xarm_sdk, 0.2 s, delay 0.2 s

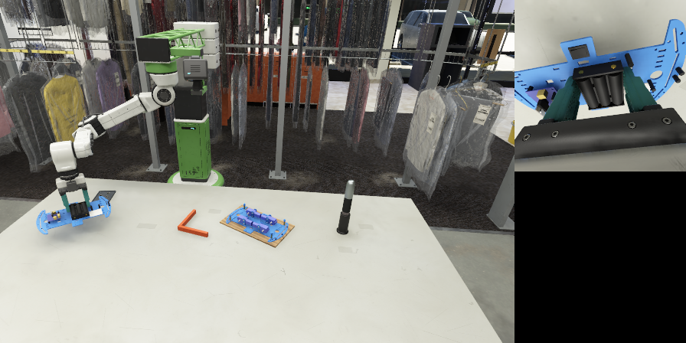R 832 -215 94, 11 9 -99, -60 80 0, 61. Base. Camera 1821 567 810, -88 -6 -46, -8 100 2
arm.set_servo_cartesian([832.2, -214.7, 94.2, 179.9, 8.3, -143.2])
arm.set_gripper_position(547)
base.move(0.0, 0.0, 0.0)

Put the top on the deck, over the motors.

arm.set_servo_cartesian([843.6, -161.8, 165.2, 179.6, 6.8, -148.0])
arm.set_gripper_position(405)
